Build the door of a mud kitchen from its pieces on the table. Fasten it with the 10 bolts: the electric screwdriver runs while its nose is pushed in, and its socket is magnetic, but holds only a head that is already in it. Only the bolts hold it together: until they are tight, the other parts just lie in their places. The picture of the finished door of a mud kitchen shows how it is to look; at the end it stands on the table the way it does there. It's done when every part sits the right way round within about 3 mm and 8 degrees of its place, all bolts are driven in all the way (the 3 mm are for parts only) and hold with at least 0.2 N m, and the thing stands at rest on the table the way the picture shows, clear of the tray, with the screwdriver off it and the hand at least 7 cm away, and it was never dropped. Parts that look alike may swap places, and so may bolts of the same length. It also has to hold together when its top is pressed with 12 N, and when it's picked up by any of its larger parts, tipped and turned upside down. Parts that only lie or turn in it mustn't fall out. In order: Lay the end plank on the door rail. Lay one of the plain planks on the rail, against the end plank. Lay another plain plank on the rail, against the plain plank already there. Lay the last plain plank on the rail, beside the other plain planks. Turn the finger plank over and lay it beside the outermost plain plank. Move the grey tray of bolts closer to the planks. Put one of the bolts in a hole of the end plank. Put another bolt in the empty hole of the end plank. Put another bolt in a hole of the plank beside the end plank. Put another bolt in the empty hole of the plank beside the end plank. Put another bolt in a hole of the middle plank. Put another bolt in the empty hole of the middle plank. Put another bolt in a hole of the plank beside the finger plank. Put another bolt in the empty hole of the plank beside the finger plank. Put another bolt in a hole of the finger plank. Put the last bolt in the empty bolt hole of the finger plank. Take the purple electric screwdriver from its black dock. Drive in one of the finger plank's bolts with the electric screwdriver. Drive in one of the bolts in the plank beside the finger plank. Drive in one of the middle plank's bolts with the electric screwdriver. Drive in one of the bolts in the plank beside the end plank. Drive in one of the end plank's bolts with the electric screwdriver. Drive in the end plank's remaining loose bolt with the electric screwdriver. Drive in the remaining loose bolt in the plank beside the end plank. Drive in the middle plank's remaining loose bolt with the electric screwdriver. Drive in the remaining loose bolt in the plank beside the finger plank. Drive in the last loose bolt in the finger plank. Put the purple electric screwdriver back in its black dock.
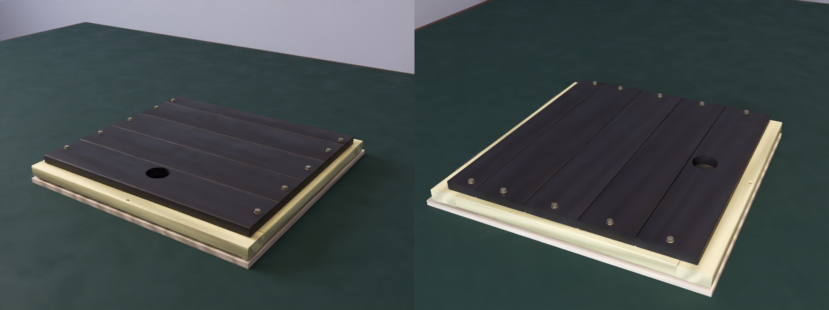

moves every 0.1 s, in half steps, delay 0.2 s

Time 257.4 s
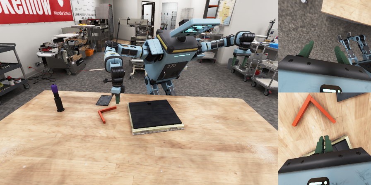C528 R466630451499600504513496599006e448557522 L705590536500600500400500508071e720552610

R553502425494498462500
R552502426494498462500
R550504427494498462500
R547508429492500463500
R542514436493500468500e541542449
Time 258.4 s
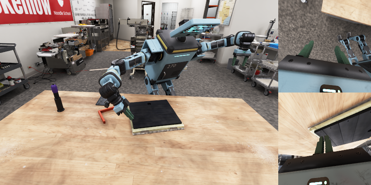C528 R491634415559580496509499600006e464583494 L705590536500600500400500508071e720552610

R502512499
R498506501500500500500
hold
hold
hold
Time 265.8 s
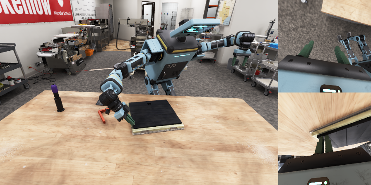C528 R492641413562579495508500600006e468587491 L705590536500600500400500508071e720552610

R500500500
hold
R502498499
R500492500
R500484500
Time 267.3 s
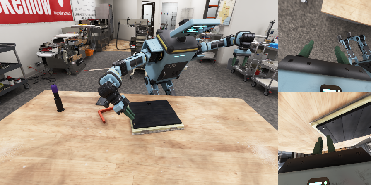C528 R491630413562579495508500600015e466583492 L705590536500600500400500508071e720552610

B500500498
B500500488
B500500472
B500499455
B501499444
B501499440
B501500443
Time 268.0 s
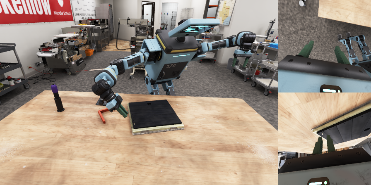C528 R478630420561579490516500599015e459583501 L700590526500600500401500516071e720552598

B500500453
B500500470
B500499488
hold
hold
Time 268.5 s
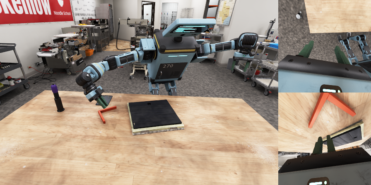C528 R446630440558579479534500594015e443583523 L685590503500600500406500534071e718552570

hold
hold
hold
hold
hold
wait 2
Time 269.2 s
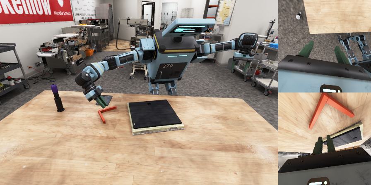C528 R446630441558579479534500594015e443583524 L685590503500600500406500534071e718552570

R500500500500500500509
R499500506501500504500
R498500514503500510500
R495502526504498522500
R492504539507496532500
R488506557510496543500
R485508569511496554500
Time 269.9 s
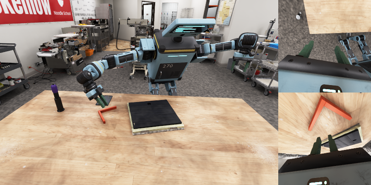C528 R446630443551584481534501594024e440581528 L685590503500600500406500534071e718552570

R484510575513494560500
R485514576517492562500
R483516578517492562500
R483516578517494562500
R482518576519494561500
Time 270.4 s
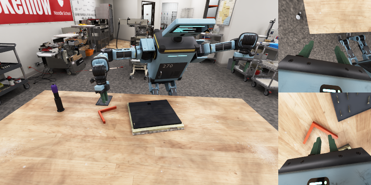C528 R442633462504600493527506596024e434571542 L685590503500600500406500534071e718552570

R484520572519494558500
R487524562519496551500
R489528551514496542500
R492530536510498530500
R498530524509498518500
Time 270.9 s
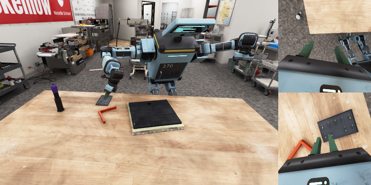C528 R437638481452587507519503598024e433569546 L685590503500600500406500534071e718552570

R500524513504500509500
R501518504
R500510500
R500504500
hold
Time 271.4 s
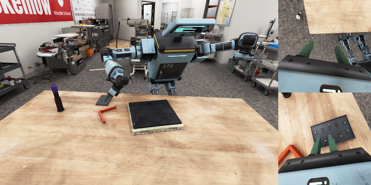C528 R436645487438578511518501598024e434573543 L685590503500600500406500534071e718552570

hold
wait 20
R497502500500498500489
R497506500500496500500
R497508500
R497508500500496500500
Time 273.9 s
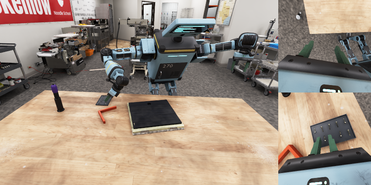C528 R436645487438578510517501599024e434573543 L685590503500600500406500534071e718552570

R497510500
R497510500
R500510500
R500510500
R500508500
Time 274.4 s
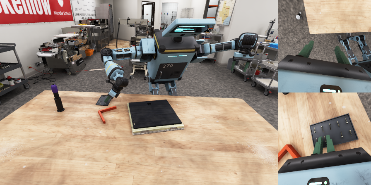C528 R435648487438578509515501599013e434573543 L685590503500600500406500534071e718552570

R500508500
R500500500
hold
hold
hold
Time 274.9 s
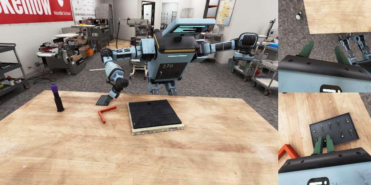C528 R435649487438578509515500599013e434574543 L685590503500600500406500534071e718552570

hold
hold
R500500500500500500487
hold
hold
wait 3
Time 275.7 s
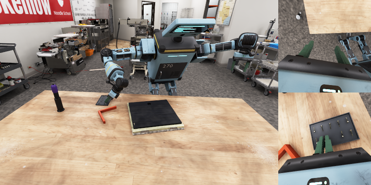C528 R435649487438578509515501599006e434574543 L685590503500600500406500534071e718552570

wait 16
R500498500
R501494502
R503486500
R504474499
R511464494500500497500
R523458488500500490500
R540456480499500486500
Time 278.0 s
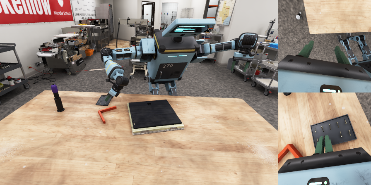C528 R436645487438578509515501599006e434573543 L685590503500600500406500534071e718552570

R558458471498500481500
R574464462498500477500
R583474455498500471500
R593480450499498468500
R597484449496498468500
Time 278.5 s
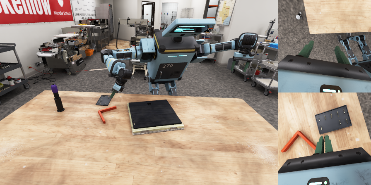C528 R451634480452588507514499599006e435574540 L685590503500600500406500534071e718552570

R597486449496500468500
R598488451497500467500
R598490451497498467500e531526449
R598490451496498468500
R597492452496500468500
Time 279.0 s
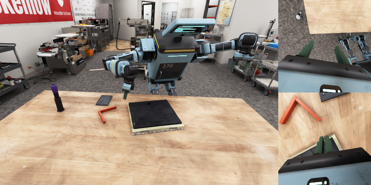C528 R477630466481598505513497599006e441584526 L685590503500600500406500534071e718552570

R597496452496500468500
R597496449495498466500
R598498451495498466500
R599498452495500466500
R598500451495500466500
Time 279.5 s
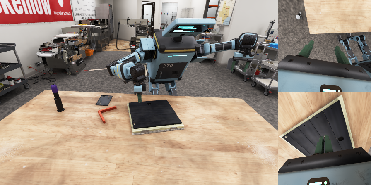C528 R504628453511599502511497599006e452591513 L685590503500600500406500534071e718552570

R597502449496498468500
R597504449496498468500
R595506450495500466500
R597506452495500466500
R595508453494500469500
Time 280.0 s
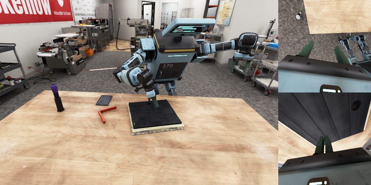C528 R531628439541591499509498600006e466598503 L685590503500600500406500534071e718552570

R589514455496500471500
R580520460495500474500
R565524466496500478500
R546526475495500484500
R528528484497500490500
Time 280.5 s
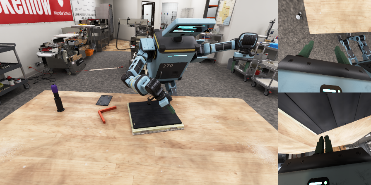C528 R555632427564577496508499600006e481605496 L685590503500600500406500534071e718552570

R514524492498500494500
R506516498
R502510499
hold
hold
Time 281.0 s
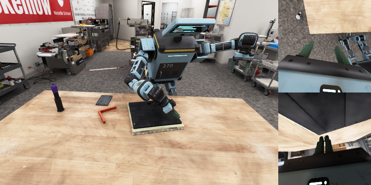C528 R561638424569572495508500600006e488609495 L685590503500600500406500534071e718552570

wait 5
R498502501
R500504500
R500508500
R500510500
R500510500
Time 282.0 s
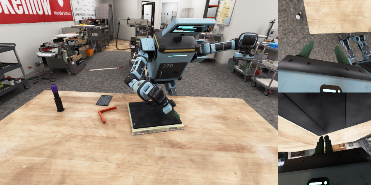C528 R560638424569572495508500600006e488610495 L685590503500600500406500534071e718552570

R500508500
R500508500
hold
R502502499
hold
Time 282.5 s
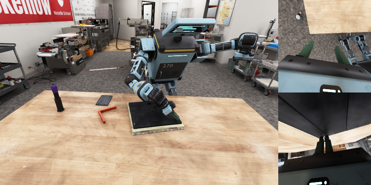C528 R560641424569572495508500600006e488610496 L685590503500600500406500534071e718552570

hold
hold
hold
hold
hold
hold
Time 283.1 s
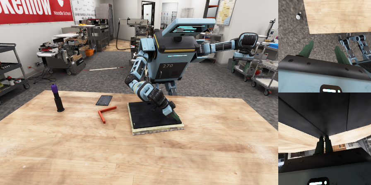C528 R560641424569572495508500600006e488610496 L685590503500600500406500534071e718552570

hold
hold
hold
hold
hold
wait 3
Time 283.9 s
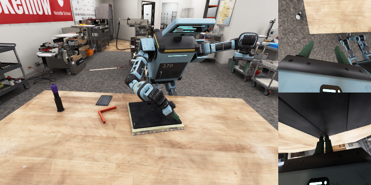C528 R560641424569572495507500600006e488610496 L685590503500600500406500534071e718552570

hold
hold
hold
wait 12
R500500500500500500514
R500500500500500500509
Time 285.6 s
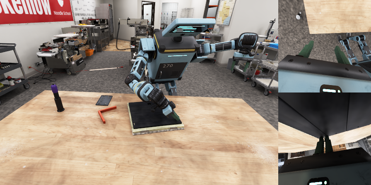C528 R560641424569572495507500600006e488610496 L685590503500600500406500534071e718552570

hold
hold
hold
R500494500
R500488500
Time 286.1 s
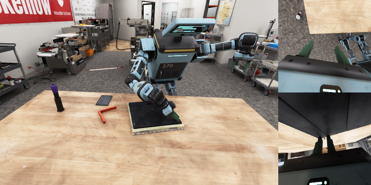C528 R561641424569572495507500600015e488610496 L685590503500600500406500534071e718552570

R496476501
R489466506501502504500
R476460515502502509500
R462460526502500513500
R445464537504500519500
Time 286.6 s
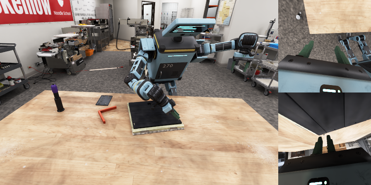C528 R559636425568573494508500600015e486609495 L685590503500600500406500534071e718552570

R431472545505500526500
R417484553506500531500
R409490559507500532509
R405494560505500534500
R405496560507500535500
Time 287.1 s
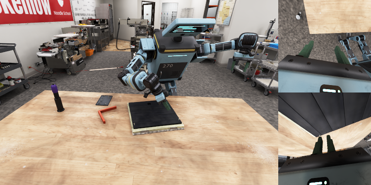C528 R544628435552585496509499600015e473602499 L685590503500600500406500534071e718552570

R403500561507500535500
R400502560507500535500
R401504562507502535500
R401504562507502535500
R401506562507500535500
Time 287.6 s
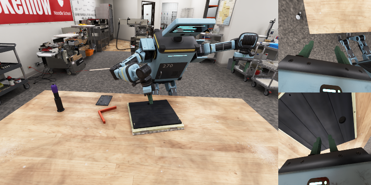C528 R517627451523597500511497599024e457594508 L685590503500600500406500534071e718552570

R401506562507500535500
R403508561505502536500
R403510561505502536500
R405510560505502534500
R405512560505502534500
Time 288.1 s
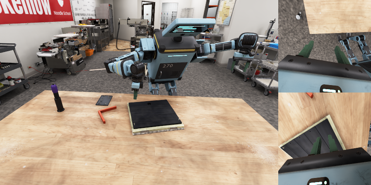C528 R491628468490599505514497599024e445586522 L685590503500600500406500534071e718552570

R406514558505500534500
R406514558504500535500
R407516560504502535500
R409518559504502535500
R414520555504500532500
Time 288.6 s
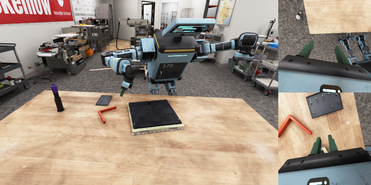C528 R465632484459591508516498599024e436576537 L685590503500600500406500534071e718552570

R419524551504500529500
R434528542504502525500
R450532533502502519500
R466532521500500513500
R480526513502500509500
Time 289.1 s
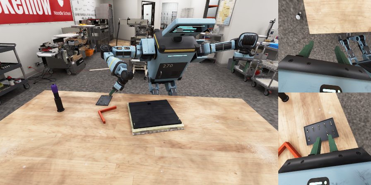C528 R442638498435575512517499599024e433567547 L685590503500600500406500534071e718552570

R492520506501500504500
R498514501
R500508500
hold
hold
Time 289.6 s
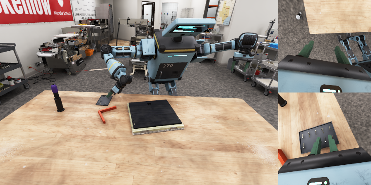C528 R437645502430570512517500598024e433568547 L685590503500600500406500534071e718552570

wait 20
R500502500500502500489
R500506500500504500500
R499508498500506500500
R499508498500508500500
R500508500500506500500
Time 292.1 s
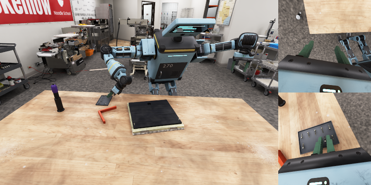C528 R437646502430570514519500598013e433568546 L685590503500600500406500534071e718552570

R500510500
R500510500
R500510500
R500510500
R500510500
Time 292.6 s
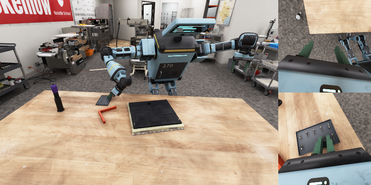C528 R437648502431570516523500597013e433571545 L685590503500600500406500534071e718552570

R500500500
hold
hold
hold
hold
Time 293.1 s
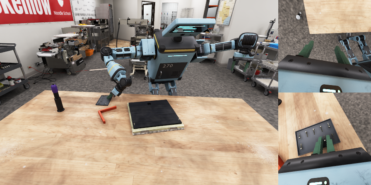C528 R437649502431570516523500597013e433571545 L685590503500600500406500534071e718552570

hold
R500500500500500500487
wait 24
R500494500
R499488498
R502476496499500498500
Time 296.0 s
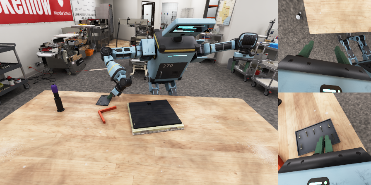C528 R437649502431570516523500597006e433571545 L685590503500600500406500534071e718552570

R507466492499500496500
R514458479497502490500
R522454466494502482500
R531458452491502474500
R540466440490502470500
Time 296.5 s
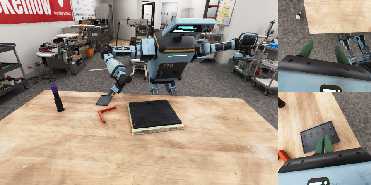C528 R439641499434573515523500597006e433568546 L685590503500600500406500534071e718552570

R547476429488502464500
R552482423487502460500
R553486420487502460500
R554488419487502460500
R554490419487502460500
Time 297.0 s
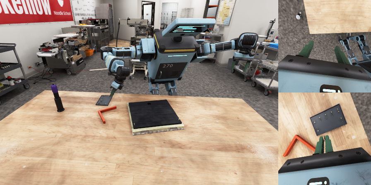C528 R450633483459591509525502597006e434570544 L685590503500600500406500534071e718552570

R555492421485502461500
R555494421485502461500
R553496420487502460500
R554496419487502457500e521526459
R554498419487502460500
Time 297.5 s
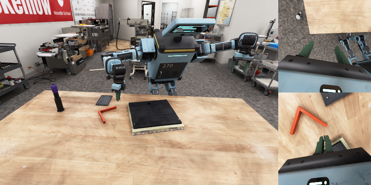C528 R465630461496600498529504596006e438579533 L685590503500600500406500534071e718552570

R554500419487504460500
R555504421489504458500
R553506425488502461500
R549510428488502464500
R540518440492502469500
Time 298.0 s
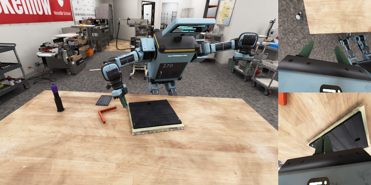C528 R480630439534593487532502595006e445588521 L685590503500600500406500534071e718552570

R531522454494502475500
R520524470495502484500
R511524482496500491500
R506520491
R500514497
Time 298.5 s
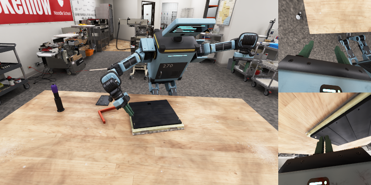C528 R490635424557580480534500594006e454596512 L685590503500600500406500534071e718552570

R500508500500502500500
hold
hold
hold
hold
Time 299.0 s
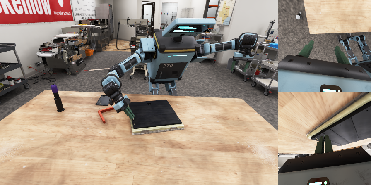C528 R490638423558578479534500594006e455597512 L685590503500600500406500534071e718552570

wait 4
R498504501
R498508501
R498510501
R500508500
R500508500
R500508500
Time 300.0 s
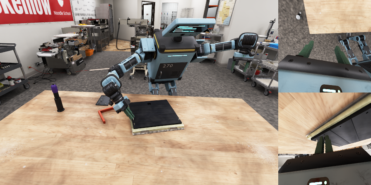C528 R490639423558579479534500594006e455598512 L685590503500600500406500534071e718552570

R500508500
R500506500
R500504500
hold
hold
